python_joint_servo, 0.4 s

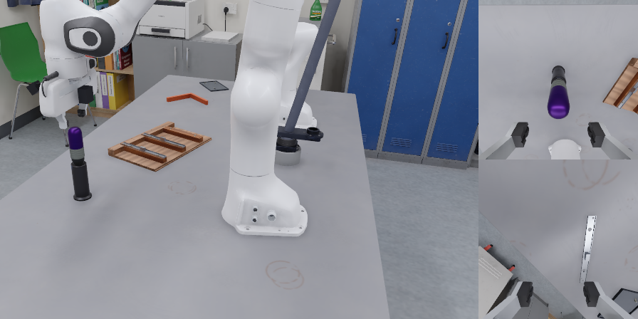R joints -64 6 -15 152 4 22 -49, 132 -776 108, 0 0 -100, 57 82 0, 60. L joints -6 -8 1 144 0 44 -5, 511 397 231, 0 0 -100, 0 -100 0, 70. Camera -71 1325 632, 15 -89 -44, -98 -19 5
right.servo_j([-1.124, 0.109, -0.261, 2.652, 0.071, 0.383, -0.850])
right.gripper.move(0.060)
left.servo_j([-0.103, -0.134, 0.021, 2.512, 0.004, 0.763, -0.091])
left.gripper.move(0.070)

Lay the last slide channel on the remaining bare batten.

right.servo_j([-1.094, 0.144, -0.227, 2.680, 0.103, 0.331, -0.821])
right.gripper.move(0.029)
